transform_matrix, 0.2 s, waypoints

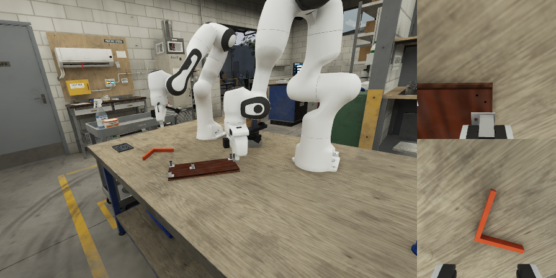R 400 -330 930, 0 -1 -100, 56 83 -1, 55. L 325 144 834, 0 0 -100, 57 83 0, 12. Camera 923 667 1168, -62 -72 -30, -74 67 -7
right matrix: -0.830 0.558 -0.001 0.400 0.558 0.830 -0.006 -0.330 -0.003 -0.005 -1.000 0.930; gripper: 0.055
left matrix: -0.825 0.565 0.002 0.325 0.565 0.825 0.000 0.144 -0.002 0.002 -1.000 0.834; gripper: 0.012

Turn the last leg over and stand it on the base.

right matrix: -0.832 0.555 0.006 0.401 0.555 0.832 -0.003 -0.330 -0.007 0.001 -1.000 0.930
left matrix: -0.826 0.563 0.001 0.323 0.563 0.826 -0.005 0.141 -0.003 -0.004 -1.000 0.827; gripper: 0.009
